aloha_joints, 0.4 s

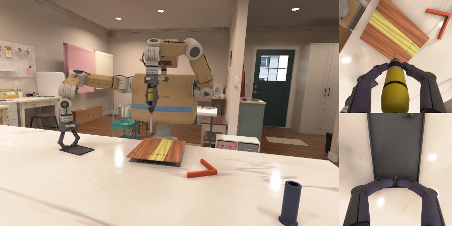R joints 108 51 -123 87 -64 13 141, 428 -399 2, 2 10 -99, 97 -24 0, 7, tips 0 -12 130, 0 11 130. L joints 144 -11 -121 71 -69 60 34, 398 44 260, 0 1 -100, 71 70 0, 25, tips 0 21 146, 0 -21 146. Torso joints 386. Base. Camera 1319 361 378, -96 -24 -16, -24 97 4
[2.508, -0.194, -2.118, 1.236, -1.200, 1.039, 0.591, 0.20, 0.000, 0.021, 0.146, 0.000, -0.021, 0.146, 1.879, 0.883, -2.141, 1.524, -1.120, 0.235, 2.462, 0.05, 0.000, -0.012, 0.130, 0.000, 0.011, 0.130, 0.386, 0.000, 0.000, 0.000]

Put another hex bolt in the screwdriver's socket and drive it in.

[2.510, -0.196, -2.120, 1.233, -1.200, 1.043, 0.589, 0.08, 0.000, -0.001, 0.137, 0.000, 0.012, 0.129, 1.870, 0.881, -2.141, 1.519, -1.112, 0.231, 2.459, 0.00, 0.000, -0.007, 0.128, 0.000, 0.004, 0.127, 0.386, 0.000, 0.000, 0.000]
